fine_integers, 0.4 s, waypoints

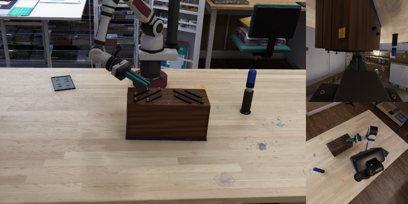R 377 -52 181, 57 78 -28, -80 60 4, 6. Camera 1669 -161 808, -87 9 -48, 8 100 4
37737,-5181,18055,-8299,17219,6756,597

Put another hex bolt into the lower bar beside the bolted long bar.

37742,-5186,17776,-8296,17218,6749,0
